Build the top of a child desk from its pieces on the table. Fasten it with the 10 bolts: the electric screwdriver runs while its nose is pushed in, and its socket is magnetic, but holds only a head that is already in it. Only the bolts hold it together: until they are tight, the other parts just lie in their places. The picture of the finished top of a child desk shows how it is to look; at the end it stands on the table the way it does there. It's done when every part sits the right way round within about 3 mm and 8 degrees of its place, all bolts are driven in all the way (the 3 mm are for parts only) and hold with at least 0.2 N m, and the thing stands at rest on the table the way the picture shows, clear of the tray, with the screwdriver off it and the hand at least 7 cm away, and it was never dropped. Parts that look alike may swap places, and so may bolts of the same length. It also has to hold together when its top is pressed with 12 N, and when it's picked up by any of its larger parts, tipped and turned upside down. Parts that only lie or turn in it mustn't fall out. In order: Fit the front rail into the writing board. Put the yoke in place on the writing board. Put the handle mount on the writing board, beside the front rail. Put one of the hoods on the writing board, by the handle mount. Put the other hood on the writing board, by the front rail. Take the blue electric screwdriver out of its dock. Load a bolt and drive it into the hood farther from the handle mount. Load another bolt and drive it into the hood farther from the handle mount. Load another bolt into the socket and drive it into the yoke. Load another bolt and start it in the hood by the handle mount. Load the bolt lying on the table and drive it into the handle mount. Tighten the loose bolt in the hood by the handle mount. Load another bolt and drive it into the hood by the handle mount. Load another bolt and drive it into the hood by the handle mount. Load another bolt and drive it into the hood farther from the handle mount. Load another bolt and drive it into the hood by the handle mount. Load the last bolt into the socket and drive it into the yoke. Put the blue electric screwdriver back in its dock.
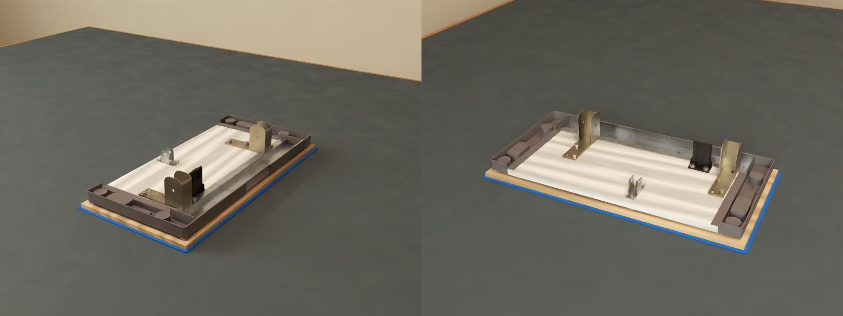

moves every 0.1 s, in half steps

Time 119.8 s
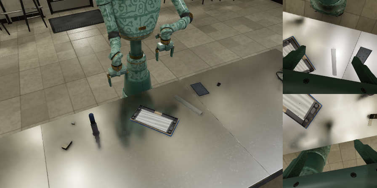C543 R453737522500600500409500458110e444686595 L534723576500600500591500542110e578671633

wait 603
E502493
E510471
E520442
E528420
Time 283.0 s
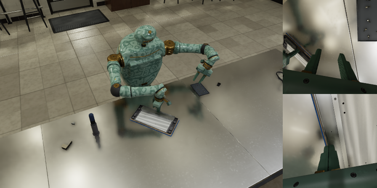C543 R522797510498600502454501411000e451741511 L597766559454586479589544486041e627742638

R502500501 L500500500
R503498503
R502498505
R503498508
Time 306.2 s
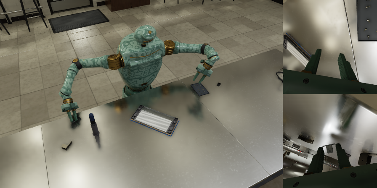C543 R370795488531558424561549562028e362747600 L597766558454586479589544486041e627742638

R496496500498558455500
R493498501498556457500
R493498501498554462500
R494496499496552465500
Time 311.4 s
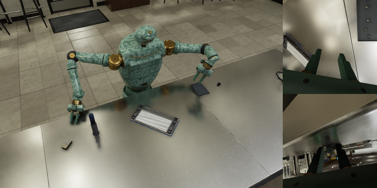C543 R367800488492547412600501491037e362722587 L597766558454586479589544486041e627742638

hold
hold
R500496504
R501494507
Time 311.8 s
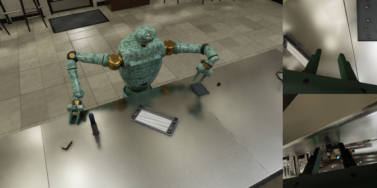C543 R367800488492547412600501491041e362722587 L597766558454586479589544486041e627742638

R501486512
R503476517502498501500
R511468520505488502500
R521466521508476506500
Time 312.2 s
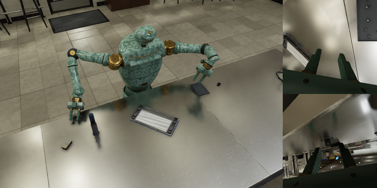C543 R369795492495548413600502495041e363718592 L597766558454586479589544486041e627742638

R536472518511460509500
R550478516516444514500
R554486516521434516500e494548541
R558490518522428519500
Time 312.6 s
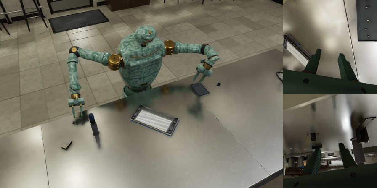C543 R379791495521559422594510533041e363722601 L597766558454586479589544486041e627742638

R562490519522426519500
R561488521523428517500
R560486523525426518490
R555486523524424520500
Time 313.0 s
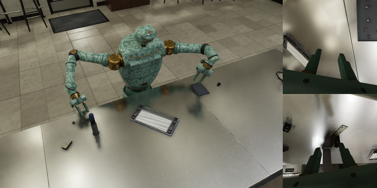C543 R391788501547575453561511579032e362725595 L597766558454586479589544486041e627742638

R549488522523428517489
R544490520520436514500
R535490516517450512500e502506444
R524492511511466509500
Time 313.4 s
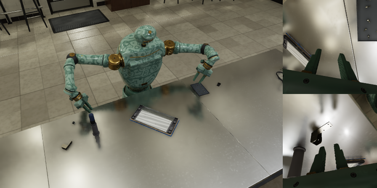C543 R400786505551585489517503598021e362724581 L597766558454586479589544486041e627742638

R513496506505480504500
hold
R502500501
hold
hold
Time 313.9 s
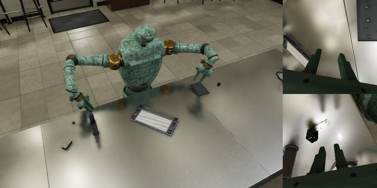C543 R402786506550587495509501600021e362725578 L597766558454586479589544486041e627742638

R500498500
B500496500
B500486500
B500473500
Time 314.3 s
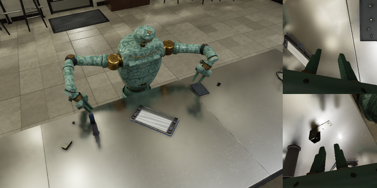C543 R399785504550587495509501600021e360725577 L594767557454586479589544486041e625742637

B500461499
B500454499
B500450500
B500451500
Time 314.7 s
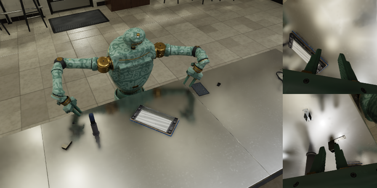C543 R379786495550587495509501600021e342725569 L574766548454586479589544486041e607742629

B500457500
B500465500
B500477500
B500489500
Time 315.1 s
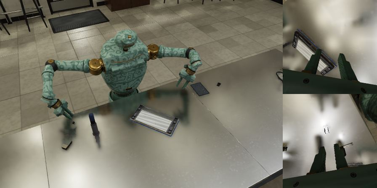C543 R368786490550586495509501600021e329725563 L563766543454586479589544486041e593742623

hold
hold
hold
hold
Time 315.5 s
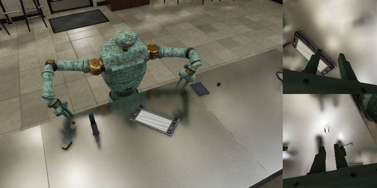C543 R367786490550587495509501600021e328725563 L562766543454586479589544486041e593742622

hold
hold
hold
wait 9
R500506500
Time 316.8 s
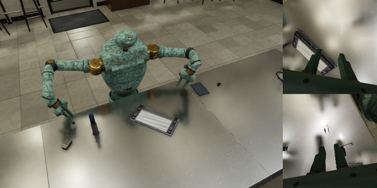C543 R367786490550587495509501600021e328725563 L562766543454586479589544486041e593742622

R500514500
R498522499
R498526499
R501524498
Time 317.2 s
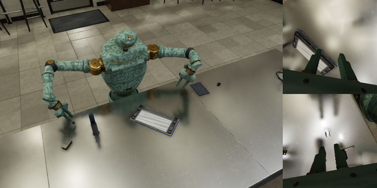C543 R367789490550587495509501600021e328725562 L562766543454586479589544486041e593742622

R500520500
R498512499
hold
hold
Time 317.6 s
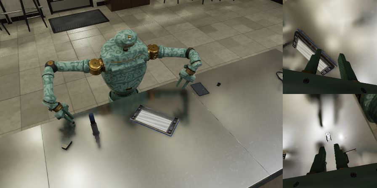C543 R367793489550586495509501600021e328726561 L562766543454586479589544486041e593742622

hold
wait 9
R502502501
R502510501
R502522501500498500500
